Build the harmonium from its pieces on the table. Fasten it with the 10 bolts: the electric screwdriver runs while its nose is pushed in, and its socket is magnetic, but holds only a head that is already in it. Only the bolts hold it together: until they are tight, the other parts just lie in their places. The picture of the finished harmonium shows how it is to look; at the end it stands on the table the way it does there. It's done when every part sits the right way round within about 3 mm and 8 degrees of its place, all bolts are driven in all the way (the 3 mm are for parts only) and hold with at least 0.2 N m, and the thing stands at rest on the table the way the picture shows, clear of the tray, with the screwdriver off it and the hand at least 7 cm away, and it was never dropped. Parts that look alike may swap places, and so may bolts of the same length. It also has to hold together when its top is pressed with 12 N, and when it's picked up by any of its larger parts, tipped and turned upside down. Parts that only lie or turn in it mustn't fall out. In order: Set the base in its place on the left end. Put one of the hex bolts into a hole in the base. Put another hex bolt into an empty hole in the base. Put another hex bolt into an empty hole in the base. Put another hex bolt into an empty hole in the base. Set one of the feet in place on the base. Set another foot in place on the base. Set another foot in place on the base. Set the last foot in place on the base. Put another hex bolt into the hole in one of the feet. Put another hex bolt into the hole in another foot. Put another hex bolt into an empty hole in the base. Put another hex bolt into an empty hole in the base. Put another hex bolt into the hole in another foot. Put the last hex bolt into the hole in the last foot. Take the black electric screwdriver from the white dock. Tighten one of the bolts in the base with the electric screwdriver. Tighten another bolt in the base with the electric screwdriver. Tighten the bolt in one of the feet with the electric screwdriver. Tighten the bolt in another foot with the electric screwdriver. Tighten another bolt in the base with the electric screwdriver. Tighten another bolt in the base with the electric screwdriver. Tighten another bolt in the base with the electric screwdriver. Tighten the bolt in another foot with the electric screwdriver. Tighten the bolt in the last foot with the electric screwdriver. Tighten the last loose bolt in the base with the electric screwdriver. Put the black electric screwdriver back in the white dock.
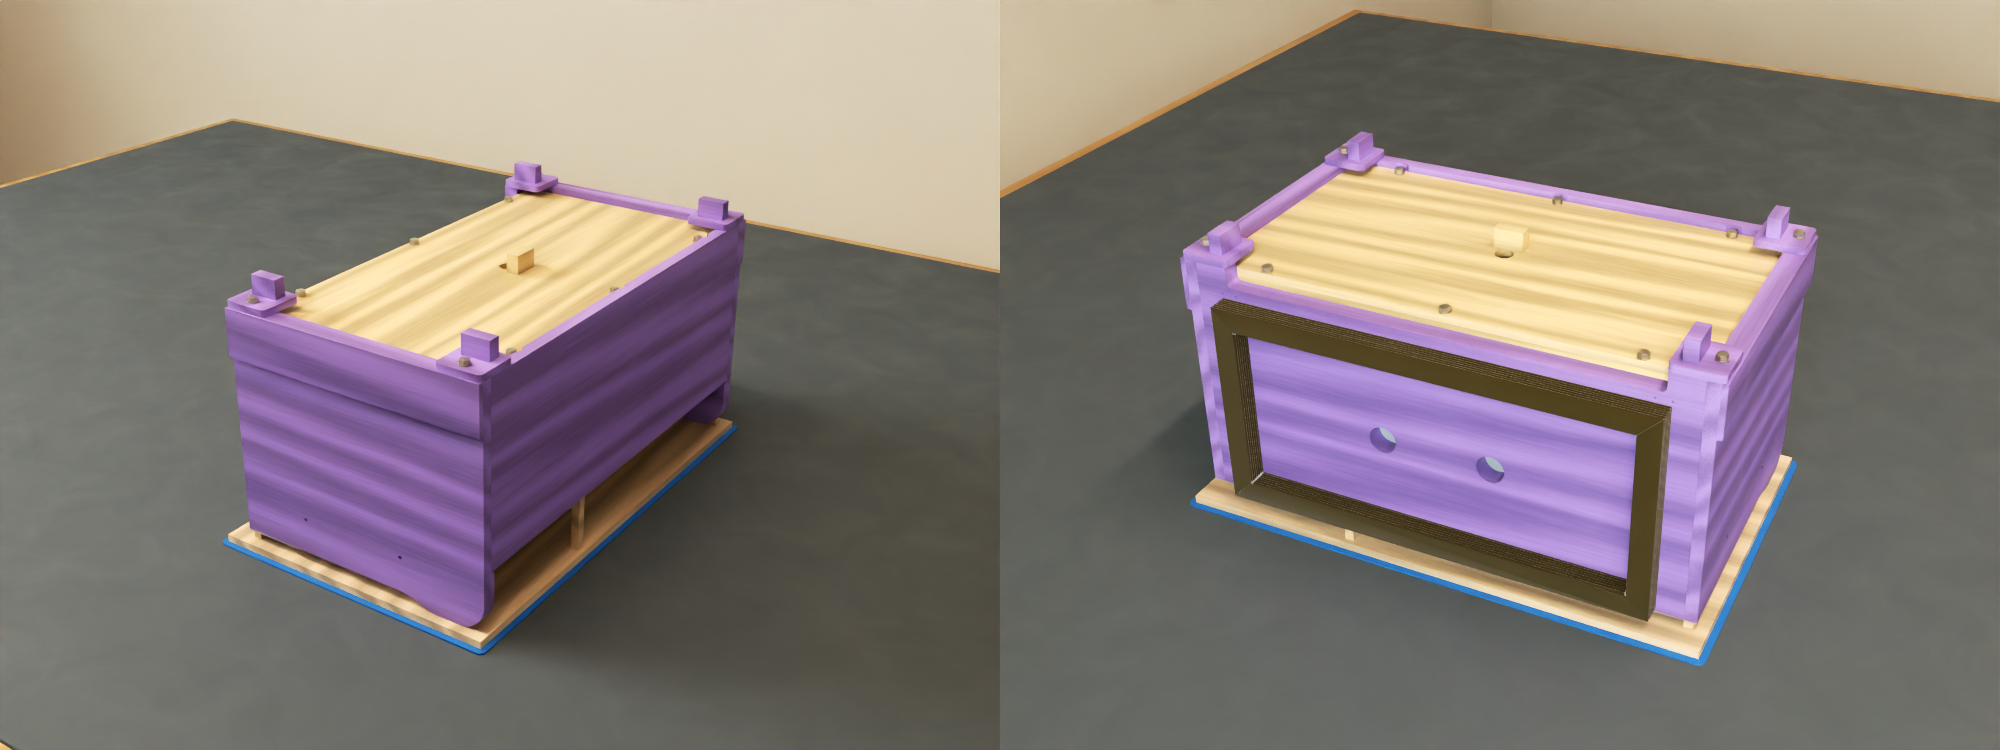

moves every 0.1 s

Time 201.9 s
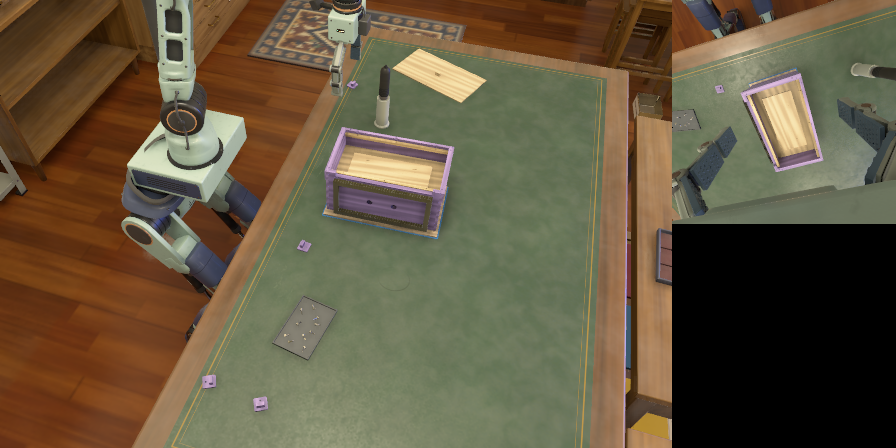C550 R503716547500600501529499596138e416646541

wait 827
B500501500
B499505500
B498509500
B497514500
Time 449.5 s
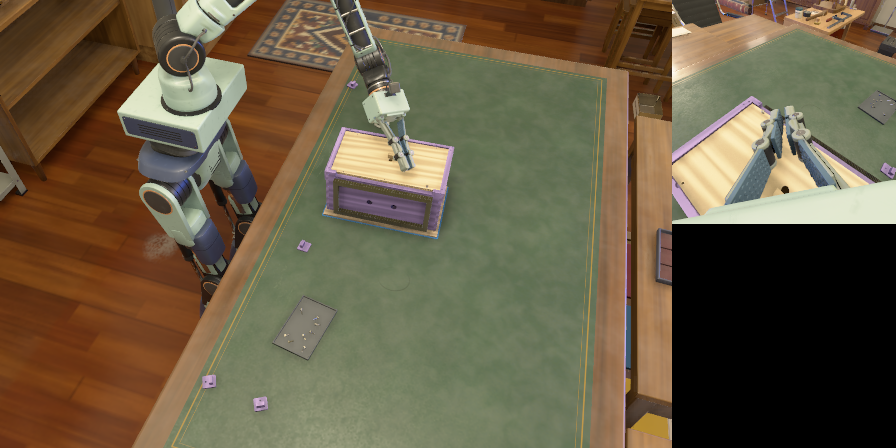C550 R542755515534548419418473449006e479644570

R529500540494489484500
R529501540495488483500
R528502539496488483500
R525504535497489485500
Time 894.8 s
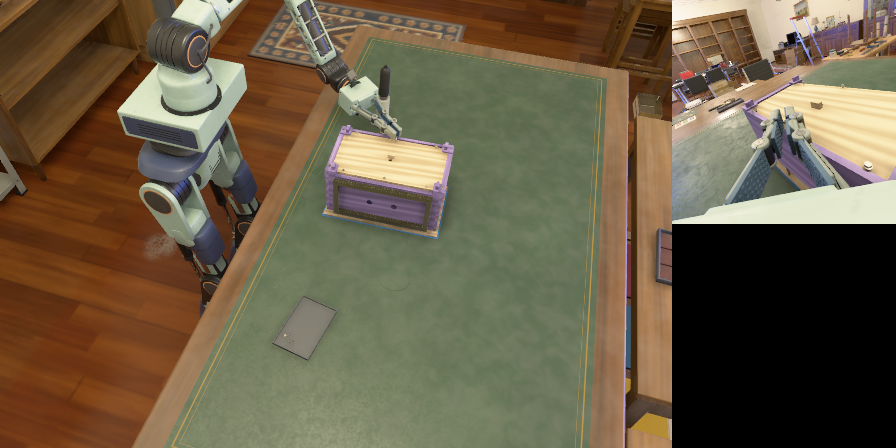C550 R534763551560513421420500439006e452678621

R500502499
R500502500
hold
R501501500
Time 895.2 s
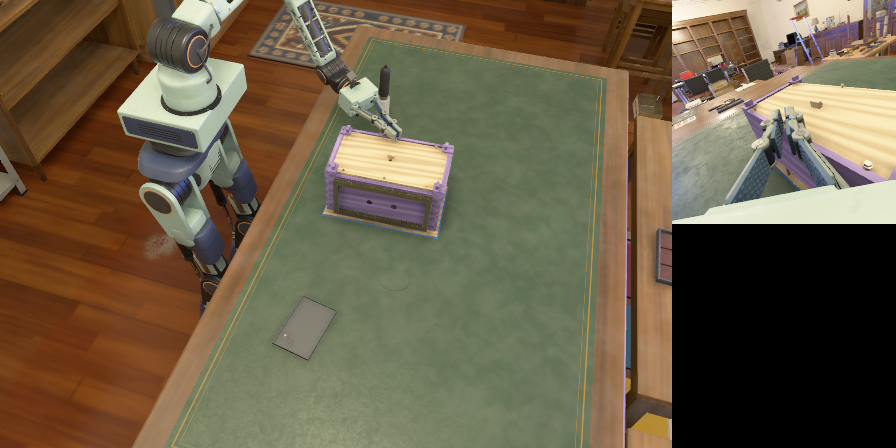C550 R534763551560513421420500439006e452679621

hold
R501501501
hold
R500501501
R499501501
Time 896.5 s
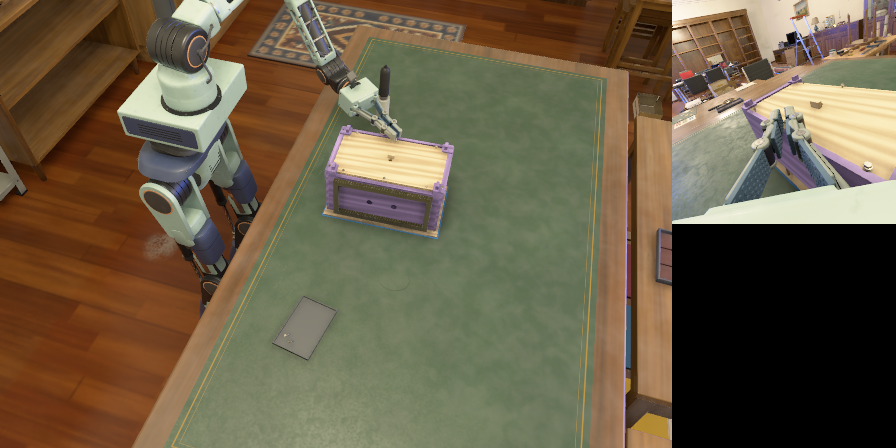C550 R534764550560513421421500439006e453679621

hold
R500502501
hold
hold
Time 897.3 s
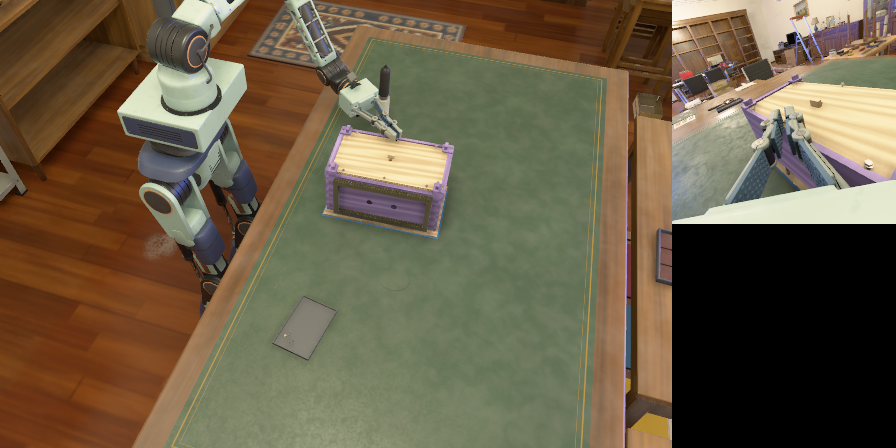C550 R534764550560513421420500439006e453679621

hold
hold
hold
hold
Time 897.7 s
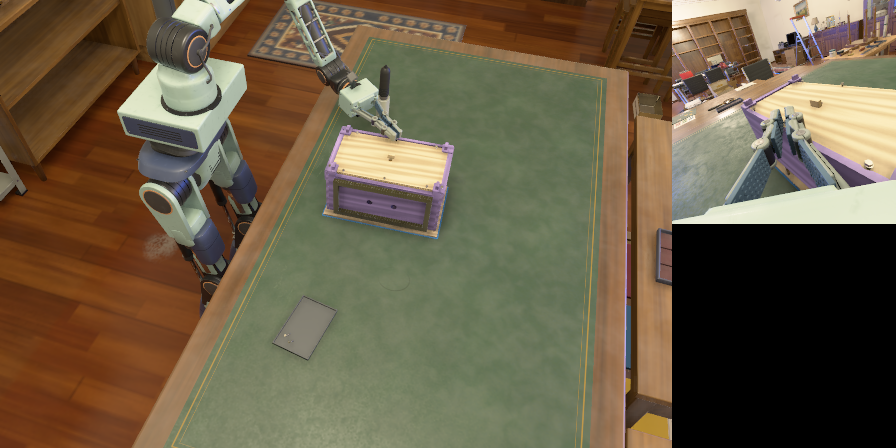C550 R534764550560513421420500439006e453679621

hold
hold
hold
hold
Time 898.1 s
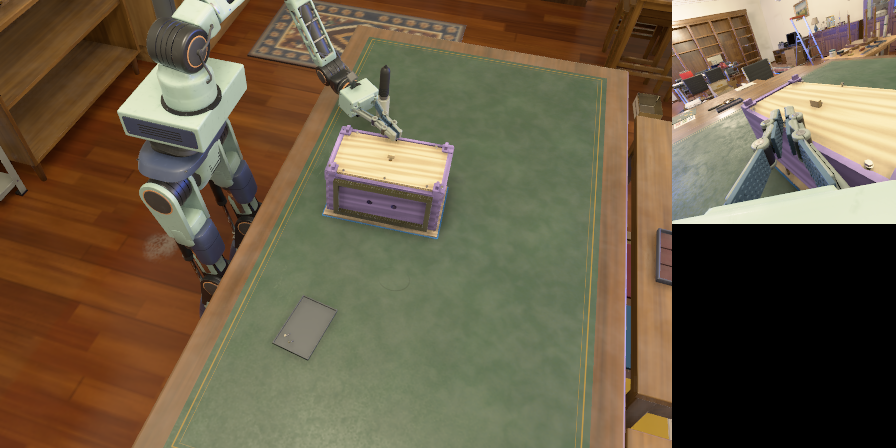C550 R534764550560513421420500439006e453679621

hold
hold
hold
hold
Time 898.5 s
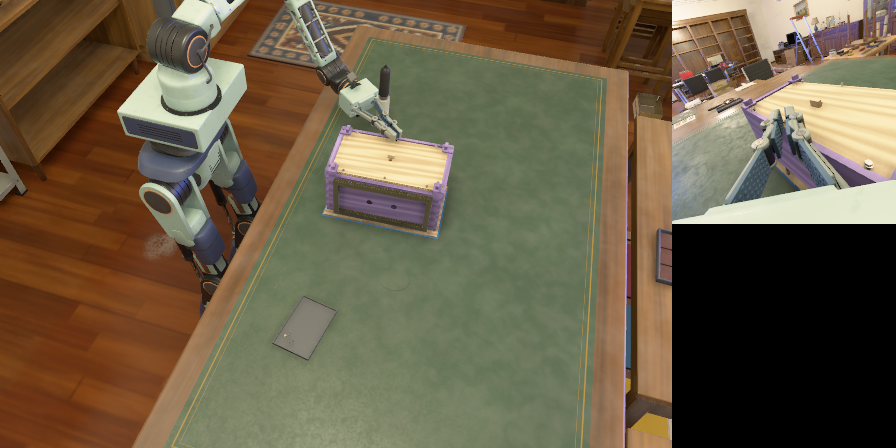C550 R534764550560513421420500439006e453679621

hold
hold
hold
hold
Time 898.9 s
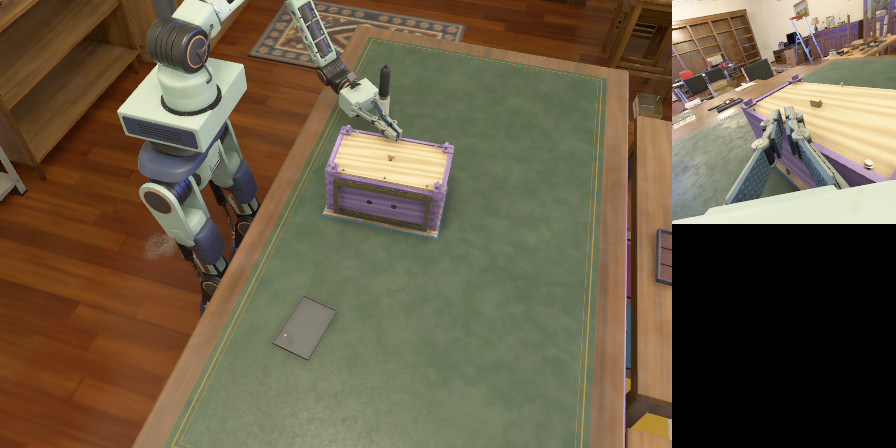C550 R534764550560513421420500439006e453679621

hold
hold
hold
R500501501
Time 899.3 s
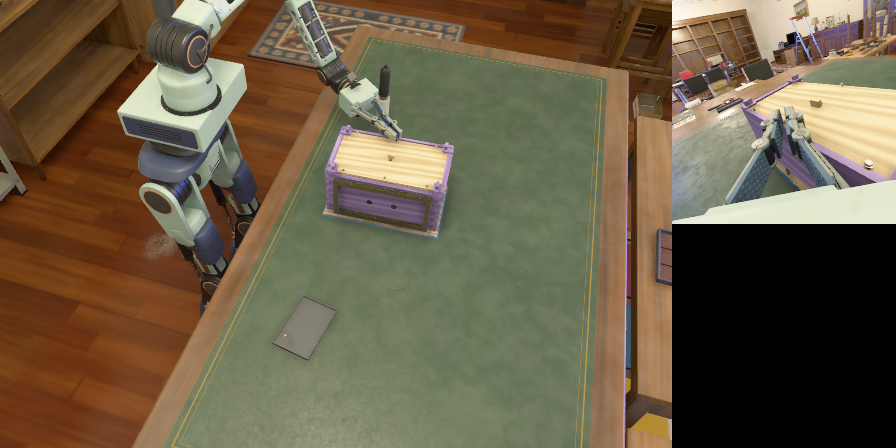C550 R534764550560513421420500439006e453679621

hold
R500500502500499500515
R500500502500499500507
hold
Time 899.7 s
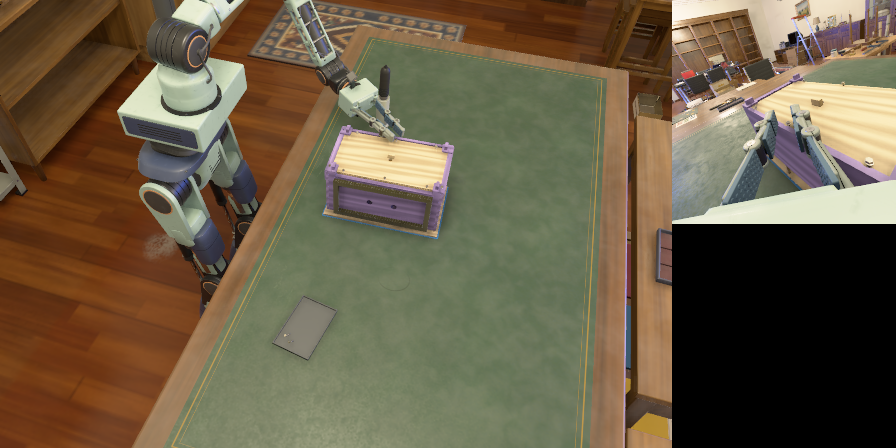C550 R535764551561513422421500439017e452679621

R500500499
hold
hold
hold
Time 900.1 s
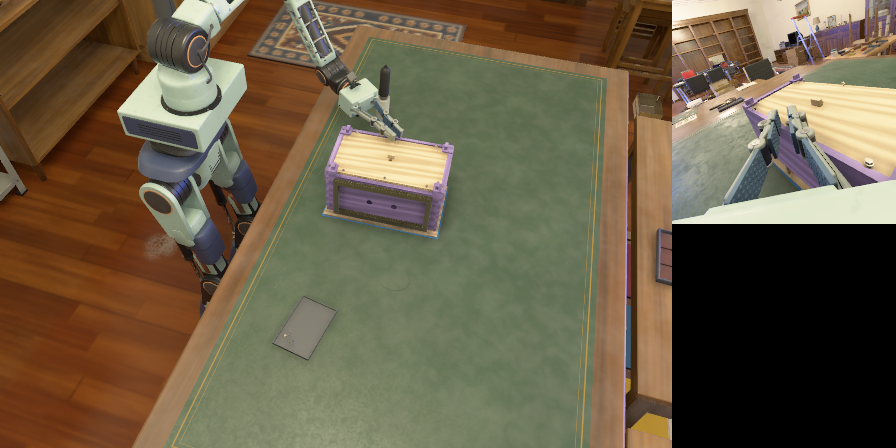C550 R535764551561513422421500439013e452679621

hold
hold
hold
hold
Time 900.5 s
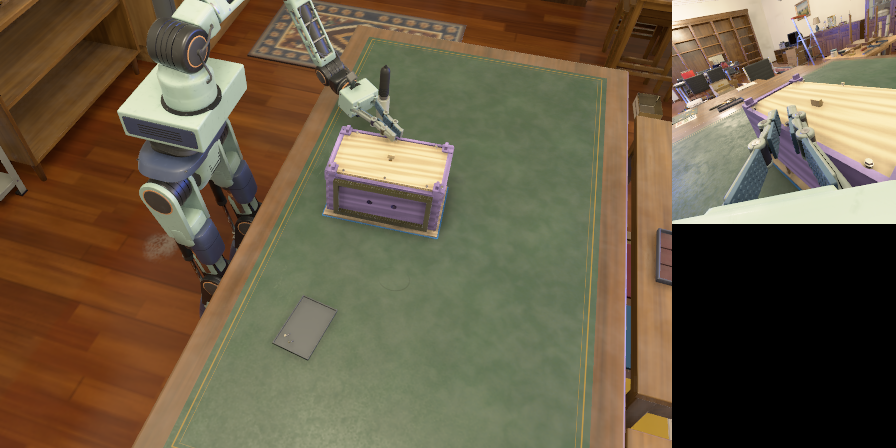C550 R535764551561513422421500439013e452679621

hold
hold
hold
hold
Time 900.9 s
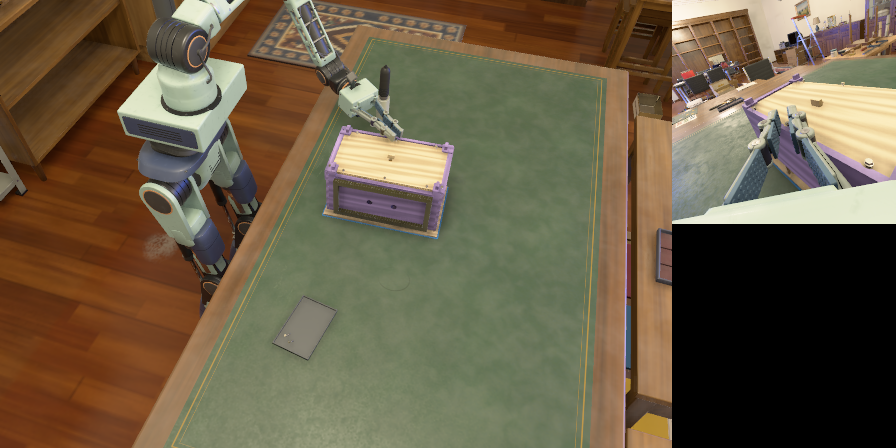C550 R535764551561513422421500439013e452679621

hold
hold
hold
hold
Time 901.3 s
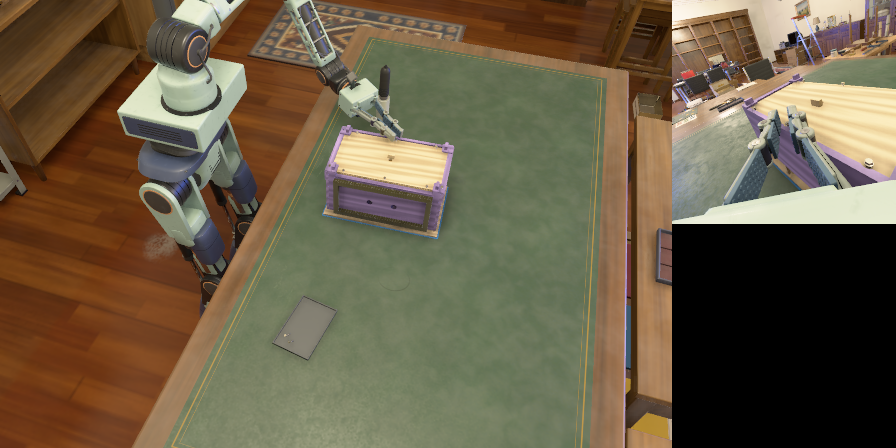C550 R535764551561513422421500439013e452679621

hold
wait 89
R500499500
R499497501
R498492500501501499500
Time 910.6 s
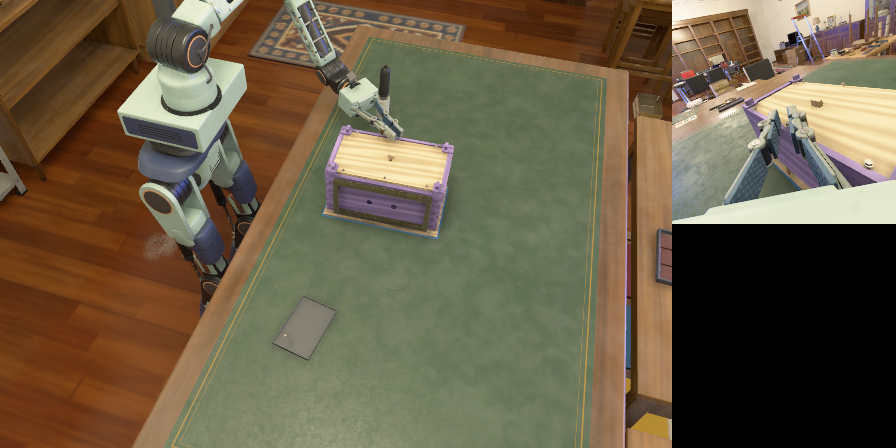C550 R534764551561513422421500439013e452679621

R496487498503503498500
R493482493507507495500
R489480486511511491500
R486479478513514488500
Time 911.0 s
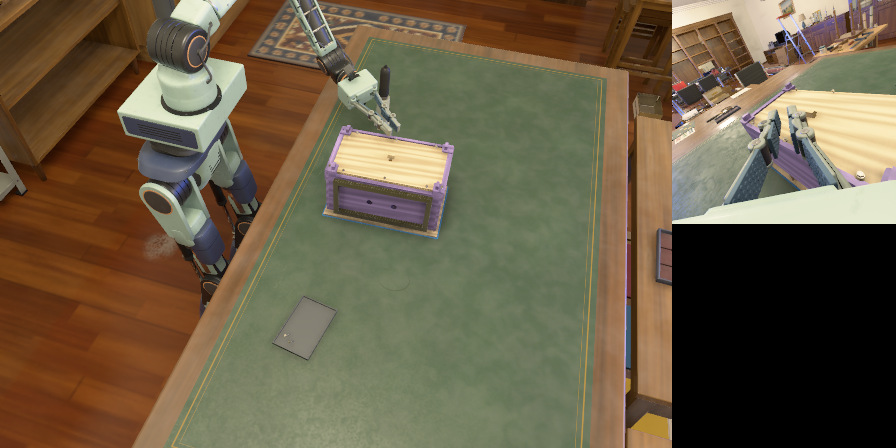C550 R531756548554517417416512448013e452669619

R484481472515517486500
R483484468517520485487
R482488466517522486500
R482491465516523486500
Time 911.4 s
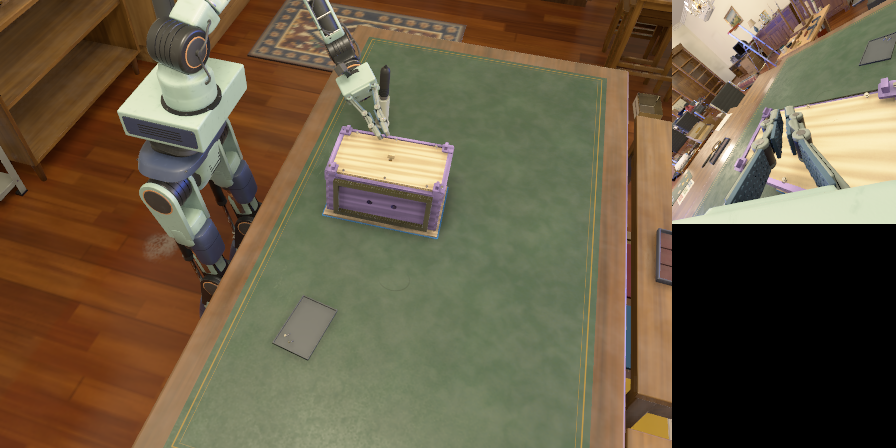C550 R523750534533529410411541480000e456656610

R482492464514523485500
R482494465513523485500
R480496466513524485500
R480497466513524485500
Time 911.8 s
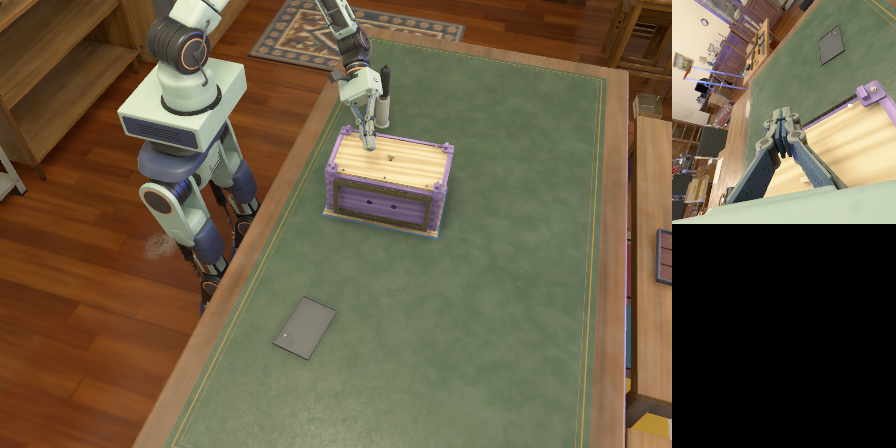C550 R515747519510543410423561521000e461646599

R480497467511524485500
R481498469510524485500
R483499471509524485500
R483499470508525485500
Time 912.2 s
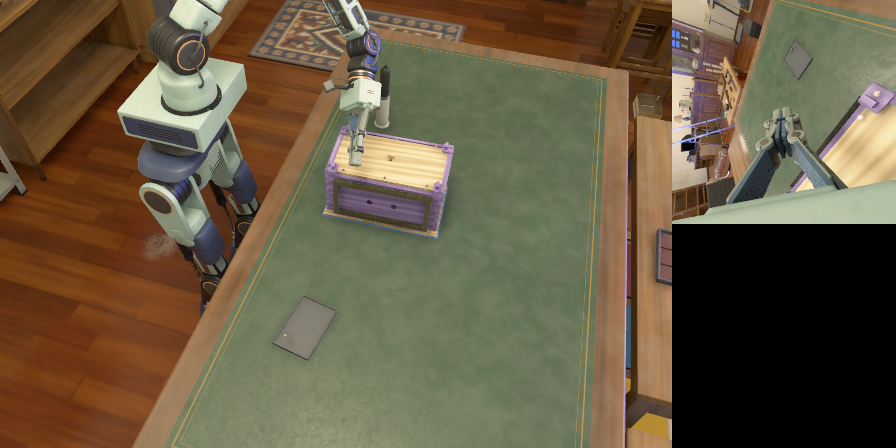C550 R507747506489557419453569555000e465638586

R484501470507525485500
R485502470507525485500
R485502470506525485500
R485501471505525486500
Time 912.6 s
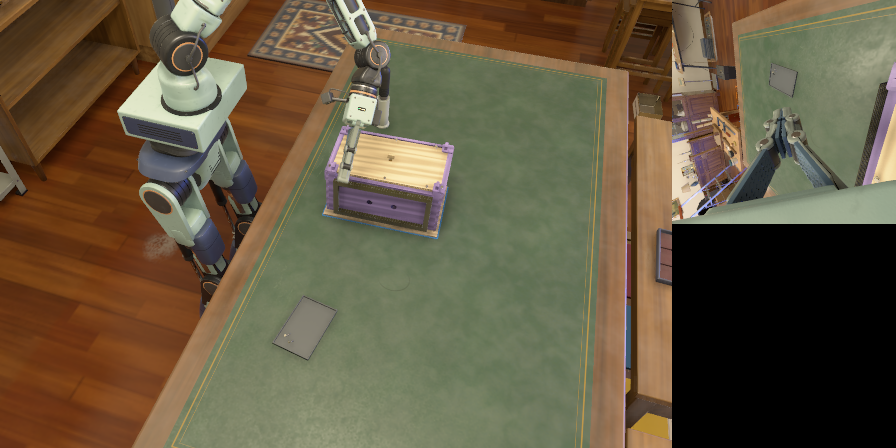C550 R500747492475569432495569572000e469634572

R485501471504525486500
R484503470503525486500
R483504469503526486500
R483505468502527486500
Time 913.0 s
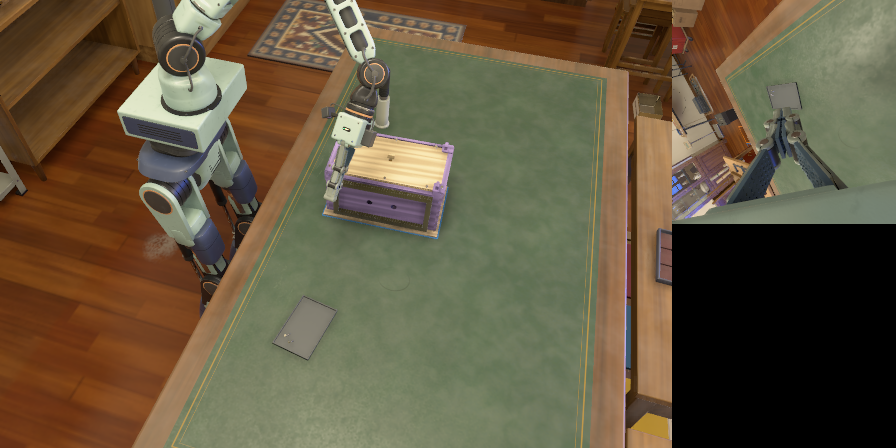C550 R494749480467579448538562569000e472632559

R483506468501527486500
R483507469501526487500e505502470
R484508468500527487500
R484510468500527487500
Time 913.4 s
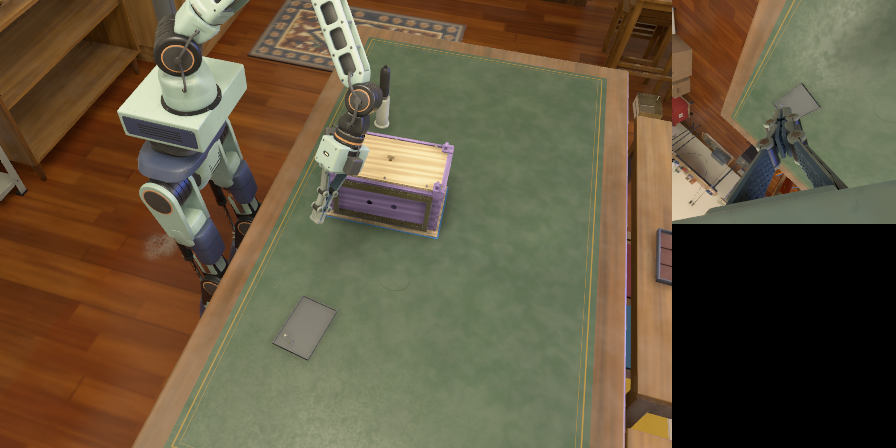C550 R487752465465586463574549546000e475633545

R484511469500527487500
R484510469499528487500
R483510468498528488500
R482512468499528488500
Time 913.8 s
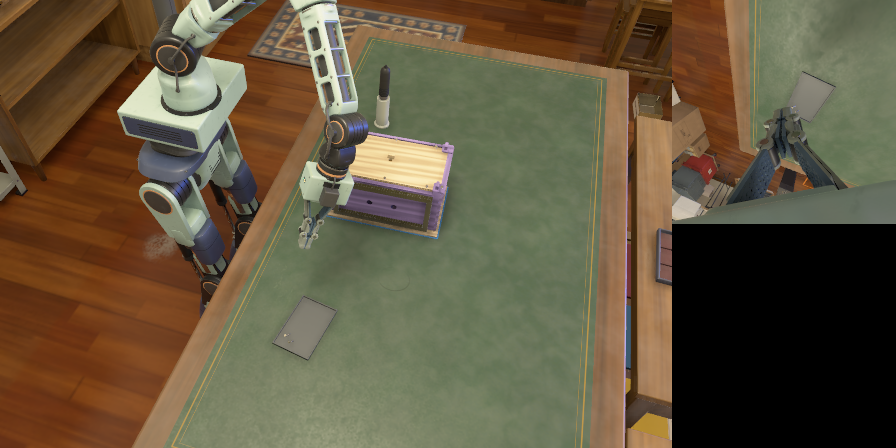C550 R480756451469592477594533508000e475636529

R482515468499528488500
R482517468498528489500
R483518468498528489500
R484522469499528489500
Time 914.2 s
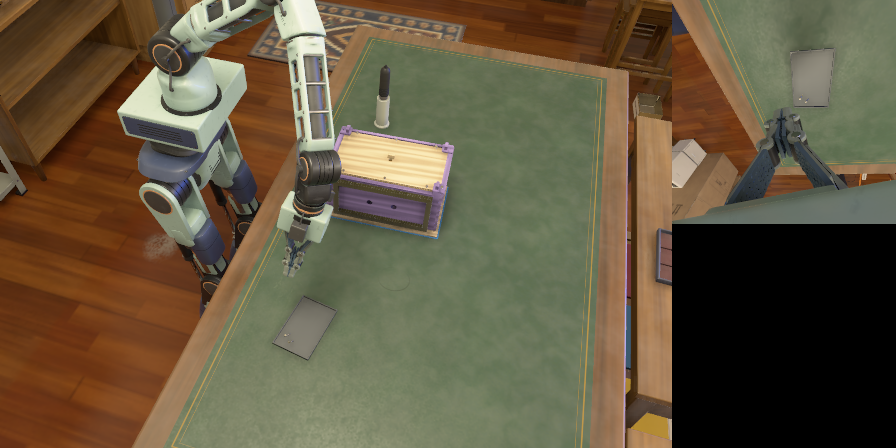C550 R473764436478597487593517466000e474641512

R484528471499528489500
R486533474500528489500
R488538478501528489500
R490540482501527490500
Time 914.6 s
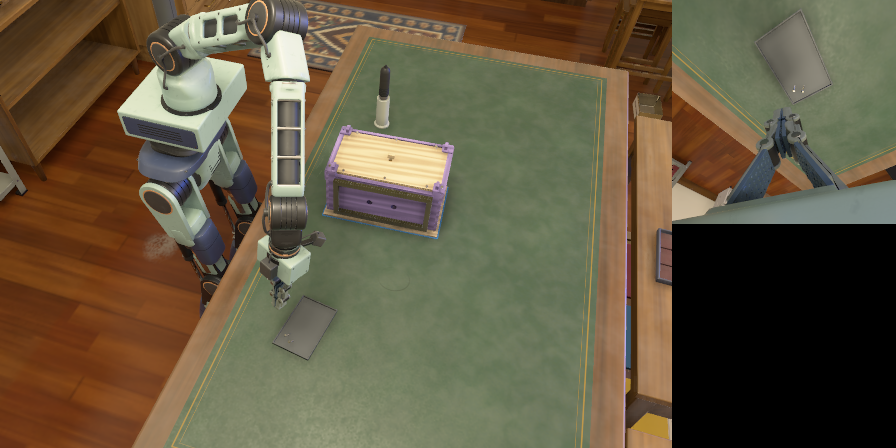C550 R467778424489599495571504430000e470651494

R494541486501524491500
R497539489502520492500
R499533493501514494500
R500524496500508497500
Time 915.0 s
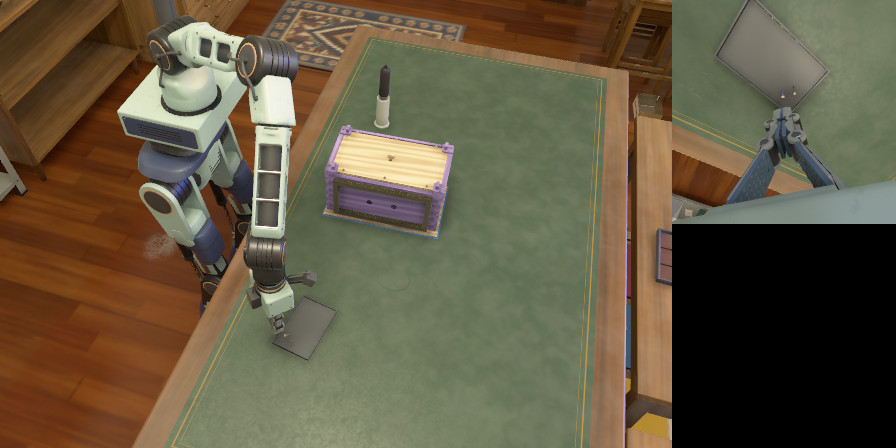C550 R464794418499600500546500411000e465663481

R501514499
R501507499500500499500
hold
hold
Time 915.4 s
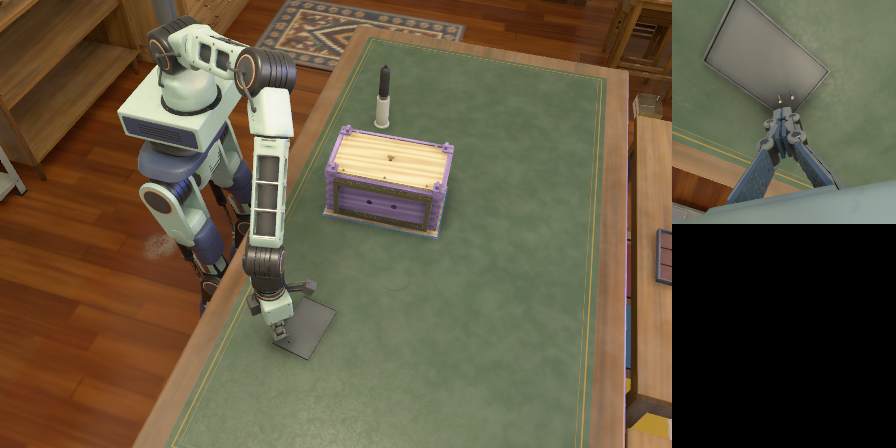C550 R465799418501600500543500410000e465666479

hold
hold
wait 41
R500503500
R500506500
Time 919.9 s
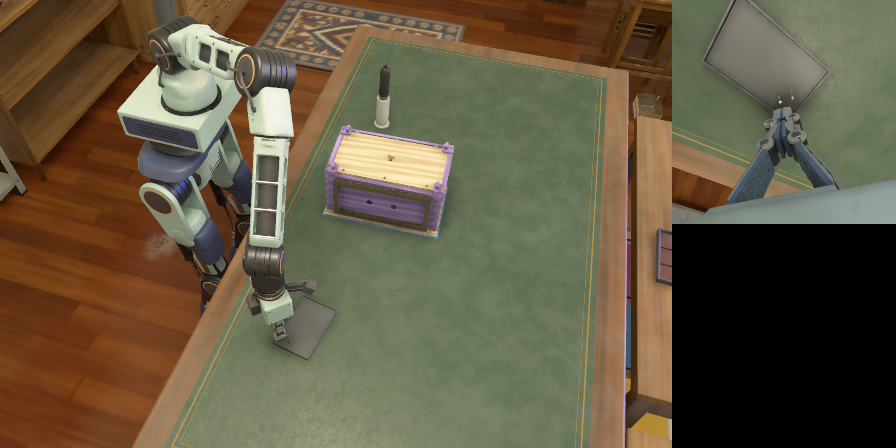C550 R465799418501600500544500410000e465666479

R500508501
R499508501
R499505500
R500502501
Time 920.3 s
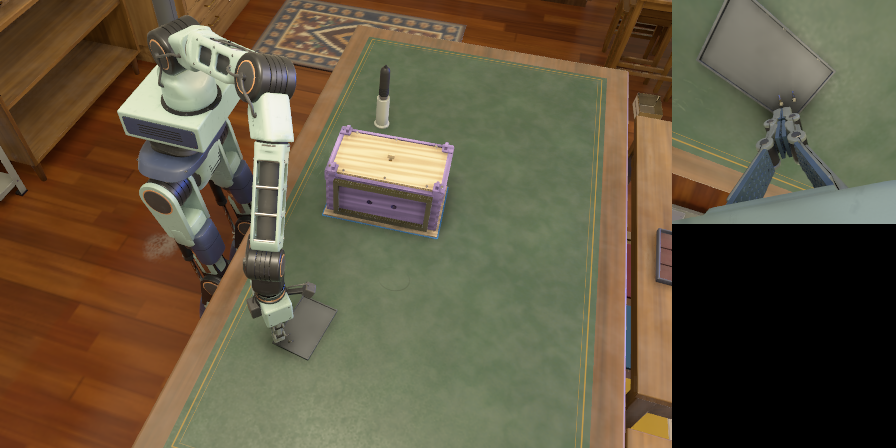C550 R465802418501600500544500410000e465668478

R503501502
R505500502
R506500502
R506500503
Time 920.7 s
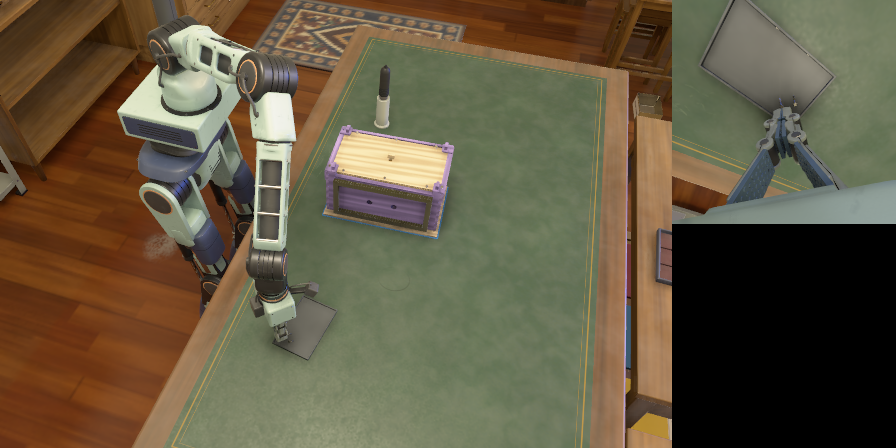C550 R466802419501600500544500410000e465668479

R507500503
R506500503
R505500503
R504500503
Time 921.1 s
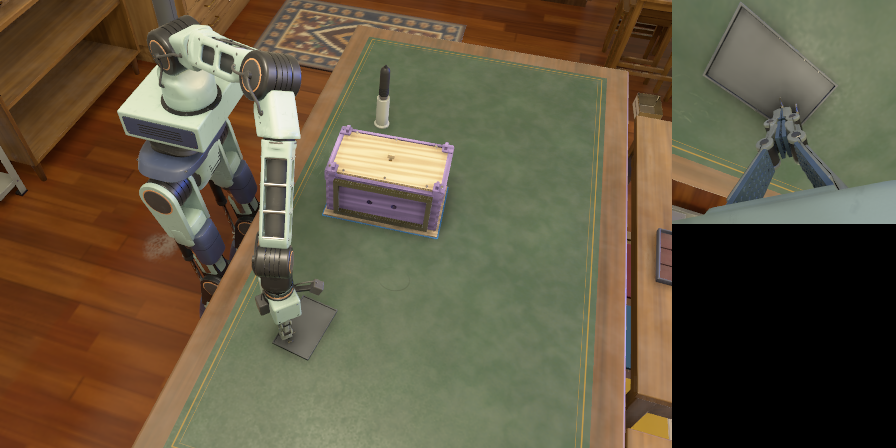C550 R469802420501600500544500410000e467668481

R502496502
R500492500
R498490499
R498491500
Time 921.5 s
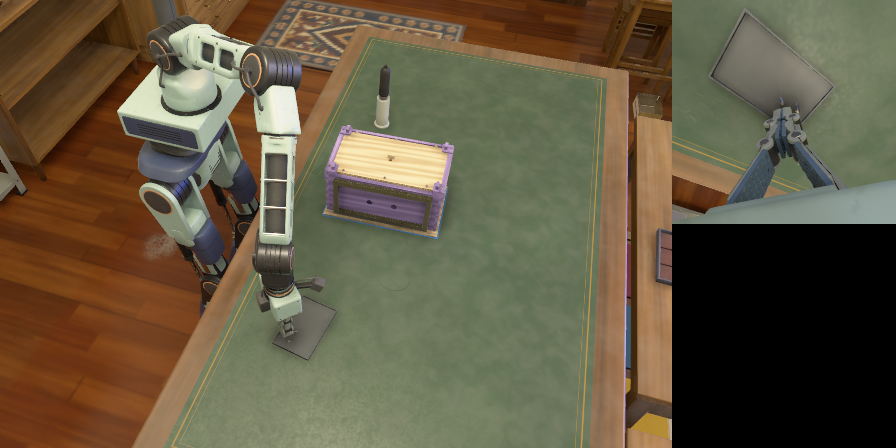C550 R469800421501600500544500410000e467666482

R499495500
R500498500
hold
hold
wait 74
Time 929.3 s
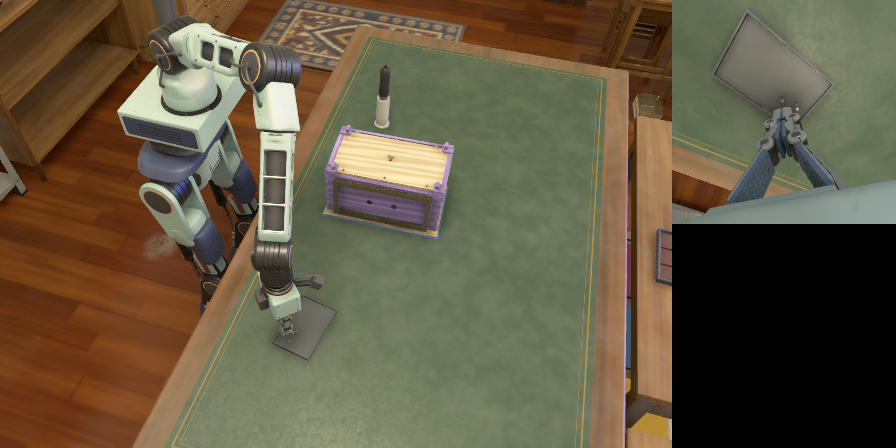C550 R469798421501600500544500410000e467665482

R500500500501500498500
R500498499502500494500
R501496498505501488500e475493482
R501494498507502482500
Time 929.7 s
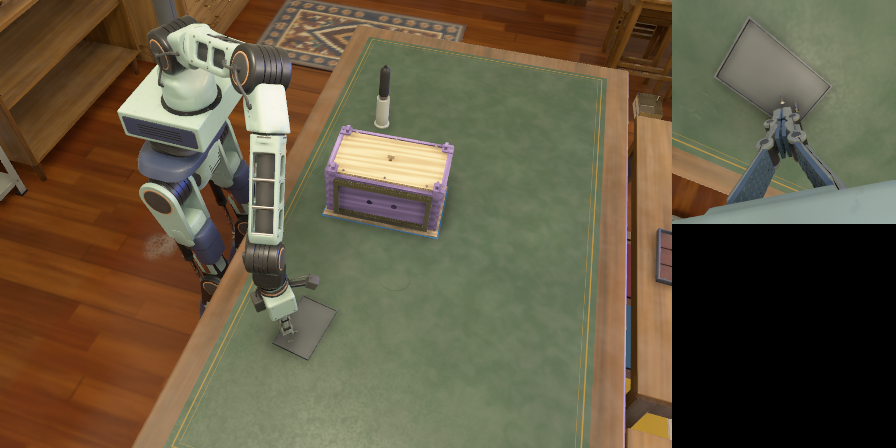C550 R469797421510599504543499410000e461663478

R501493497509502476500
R501492495511501473500
R500492493512501472500
R499494493512502471514
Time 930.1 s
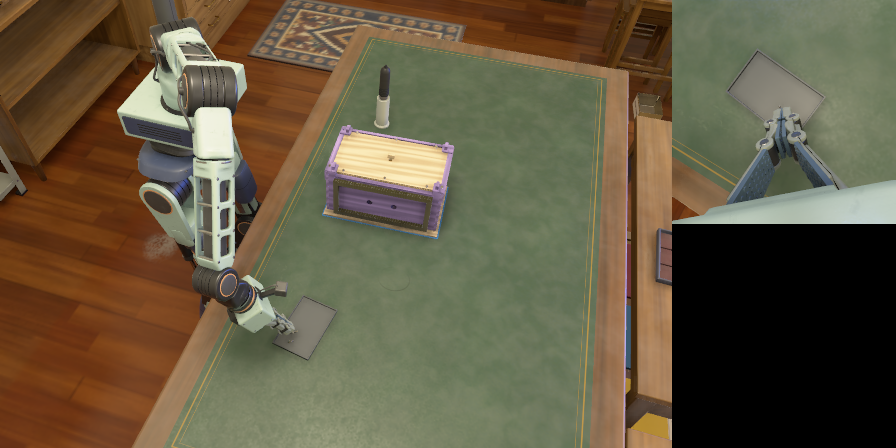C550 R469794418546587518540498409000e438666463

R498496493512502470500
R498498493512502471500
R497502493511502473500
R497506495510501476500
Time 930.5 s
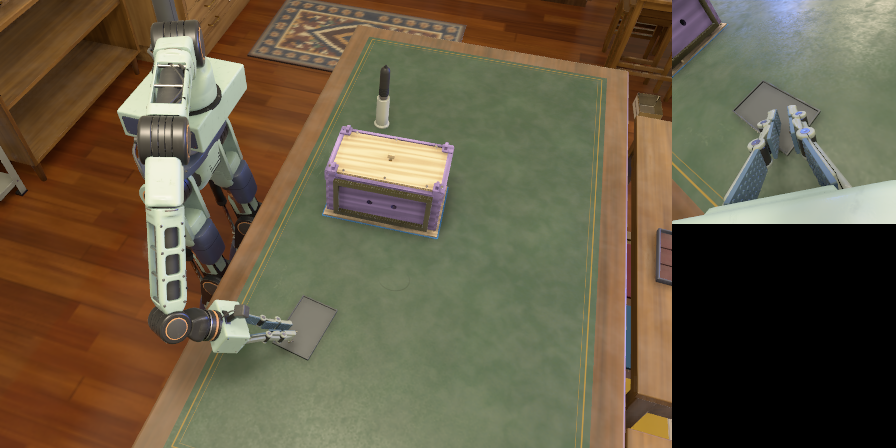C550 R468793415577557529537498407014e416689454

R497511497508501481500
R498514498506501487500
R500512499503501493500
R501509500
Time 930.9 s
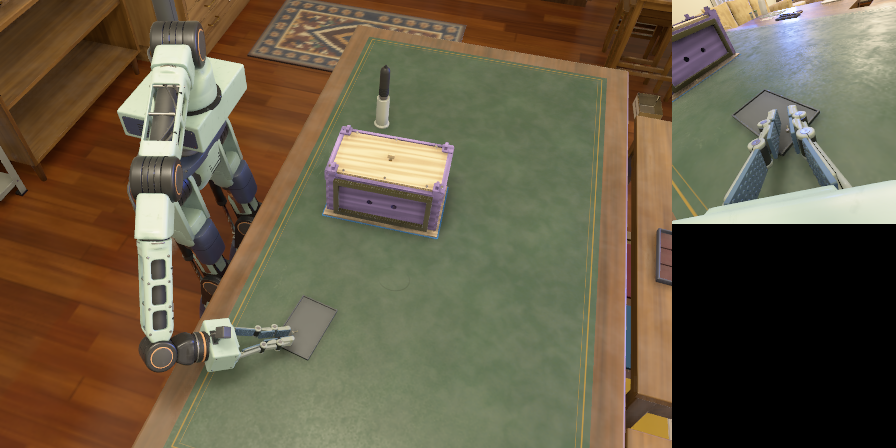C550 R467798414587537533536499407014e408712455

R501505500
hold
hold
hold
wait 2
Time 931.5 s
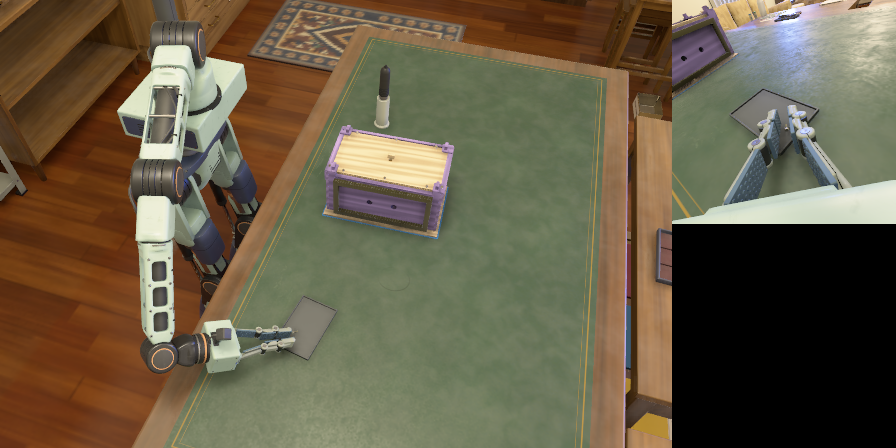C550 R467799414587537533536499407014e408714456

hold
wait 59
R500499501500500501500
R500497501499500502500
R500495500497500507500
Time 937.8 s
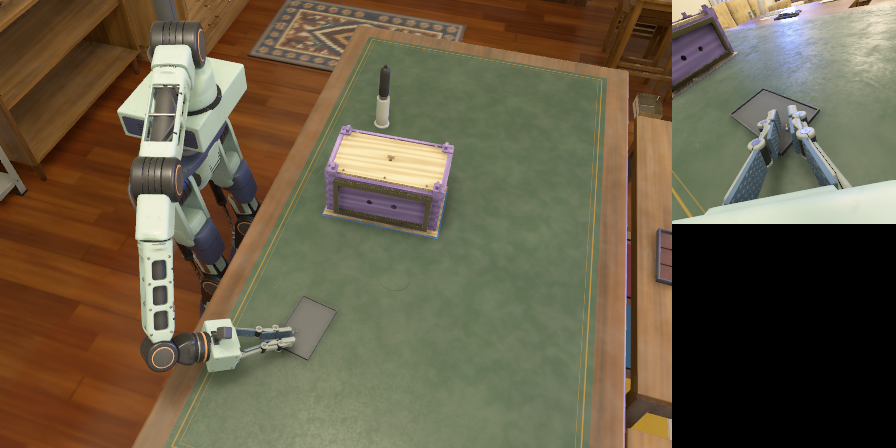C550 R467798414587538532536499407014e408711455

R499493500496500512500
R499492500494499517500
R499493500492499522500
R499493499490499525500e542439509
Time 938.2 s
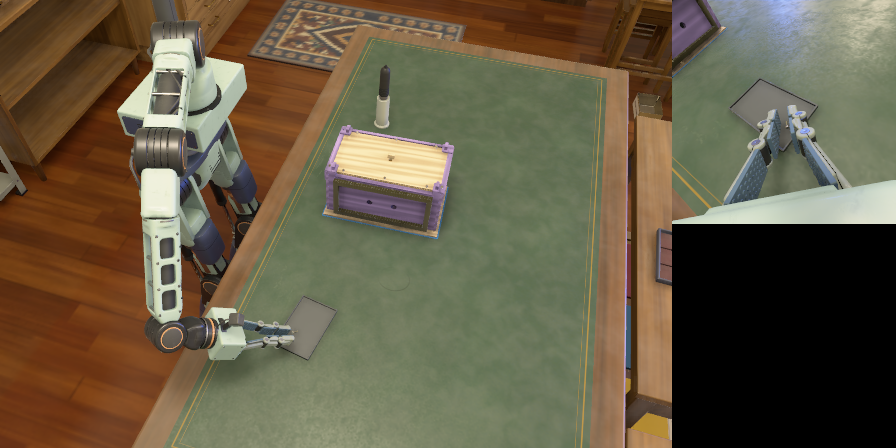C550 R467796414577557529536499407014e417688454

R498494500490499527486
R499494500490500527500
R499494500490500527500
R499495500490499527500
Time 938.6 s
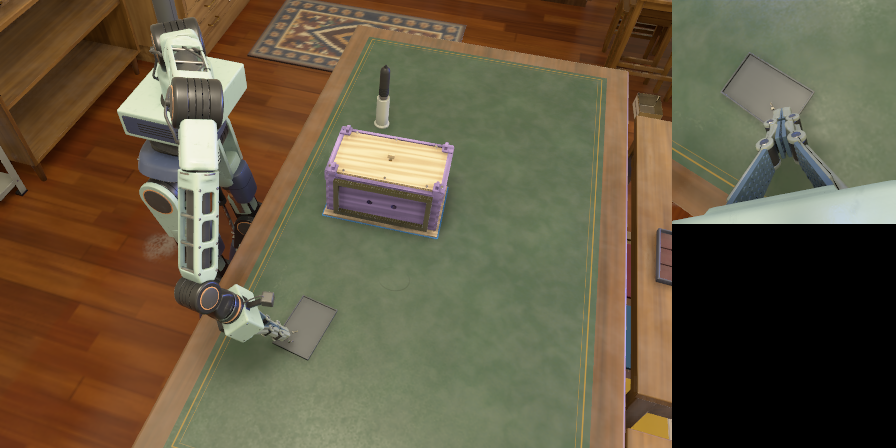C550 R467793414544588516537499407000e438667463

R500497501490499527500
R500502501491500525500
R500507501493500521500
R500511500495500515500
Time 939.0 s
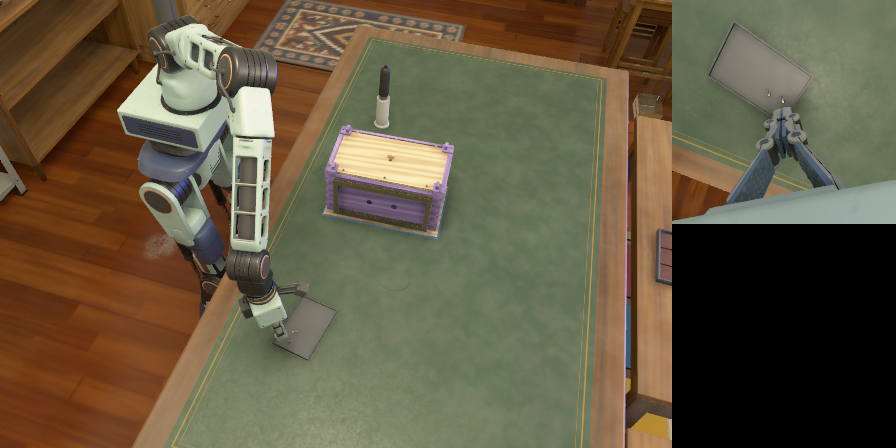C550 R467793415510599503537499407000e459663476

R499512499496500510500
R500510499498500505500
R501508500
R500505500
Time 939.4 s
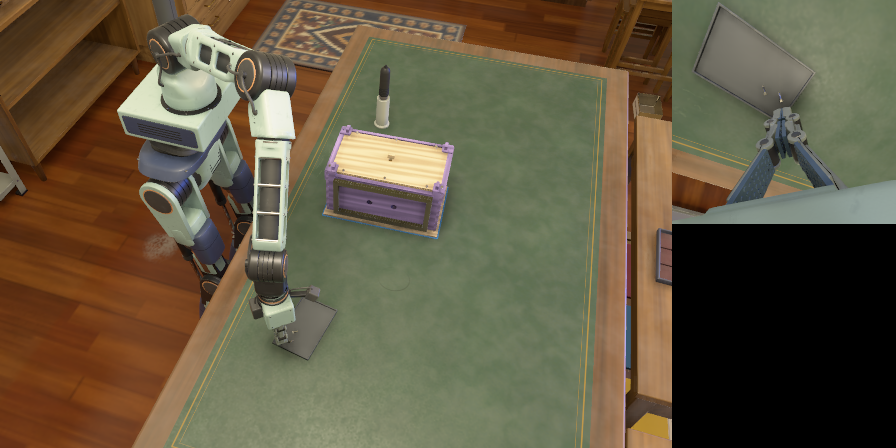C550 R467798414501600500537500407000e465668479

hold
hold
hold
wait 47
R500502500
